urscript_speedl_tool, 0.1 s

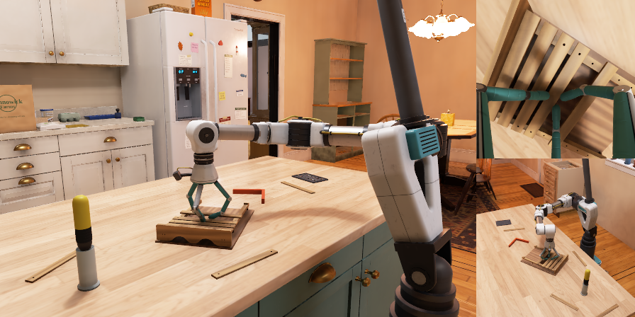R -105 435 1081, 0 100 0, 24 0 97, 21, tips 0 -19 167, 13 9 167, -13 9 167. Base. Camera 446, 0 20 98, 100 1 0

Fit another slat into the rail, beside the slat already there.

speedl(in_tool([0.000, 0.000, 0.000, 0.00, 0.00, 0.00]), a=5)
rq_move(228)
set_thumb([0.000, -0.030, 0.020])
set_index([0.000, 0.010, 0.000])
set_middle([0.007, 0.019, 0.002])
set_base([0.000, 0.000, 0.00])
